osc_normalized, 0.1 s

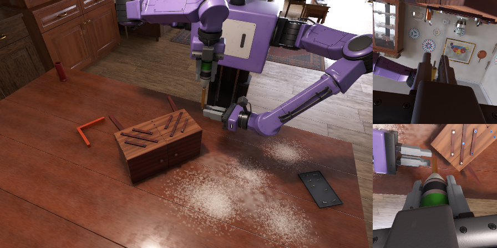R 425 3 376, 0 0 -100, 26 -97 0, 37. L 425 25 231, -10 -98 -14, 99 -10 -1, 14. Base. Camera 1066 182 785, -68 -25 -69, -38 93 3

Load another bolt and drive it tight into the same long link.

[0.020, -0.017, -0.008, 0.000, 0.000, 0.000, 0.42, 0.011, 0.087, -0.021, 0.074, 0.028, 0.008, 0.70, 0.000, 0.000, 0.000]
